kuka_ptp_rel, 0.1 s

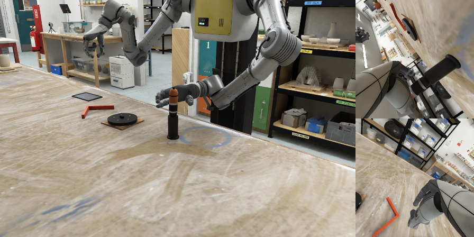R joints 21 33 -10 130 18 -110 43, 565 -332 253, 0 0 -100, 96 -26 0, 3, tips 17 37 122, 19 65 124, 7 47 80, -11 43 71. L joints 52 45 -114 108 -50 -87 40, 564 167 134, 90 44 -5, -43 90 5, 104, tips 9 10 133, 25 -112 135, 6 -112 135, -11 -113 132. Torso joints 782. Base. Camera 1307 857 457, -69 -63 -35, -67 74 1

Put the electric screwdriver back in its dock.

L: PTP_REL {A1 -0.53, A2 -0.35, A3 0.02, A4 0.86, A5 -0.32, A6 -0.96, A7 -0.99}
